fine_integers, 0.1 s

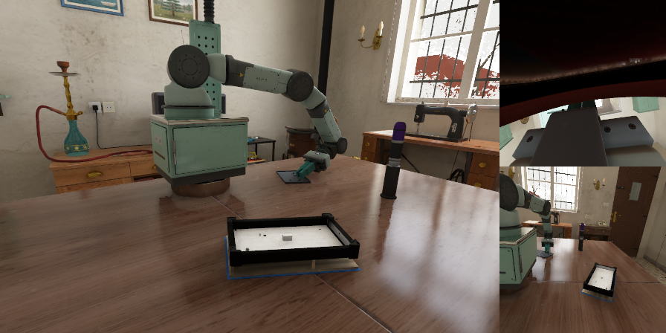R 111 355 24, 8 -91 -40, 100 9 -1, 6. Camera 793 -322 307, -81 53 -27, 54 84 2
11085,35533,2412,14236,15655,-9358,615

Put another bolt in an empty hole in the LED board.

11917,34879,4075,14556,15784,-9252,429
